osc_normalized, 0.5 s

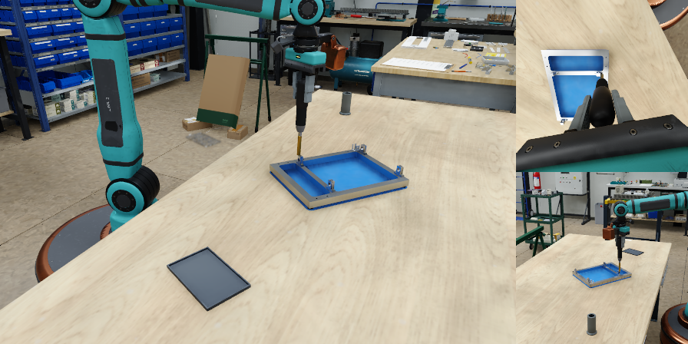R 590 96 226, -1 -1 -100, -82 57 0, 35. Base. Camera 826 -944 518, -30 85 -44, 94 33 0

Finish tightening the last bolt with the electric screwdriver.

[0.003, -0.005, -0.056, 0.000, 0.000, 0.000, 1.00, 0.000, 0.000, 0.000]
